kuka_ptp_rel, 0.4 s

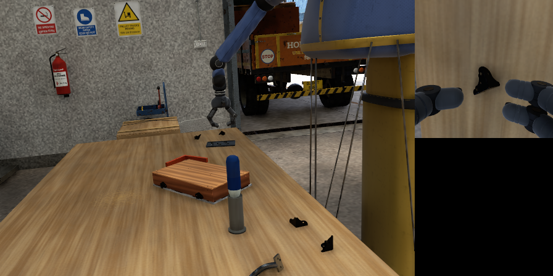R joints 74 90 -122 92 -43 -2 92, 381 -824 810, -1 0 -100, 100 -1 -1, 46, tips 0 -35 159, 15 33 160, -15 33 160. Torso joints 911. Base. Camera 697 1206 1222, -11 -97 -23, -99 13 -8

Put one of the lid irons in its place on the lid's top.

PTP_REL {A1 -1.08, A2 -0.63, A3 0.03, A4 -0.65, A5 1.26, A6 0.34, A7 7.79}
GRIP(45.7)
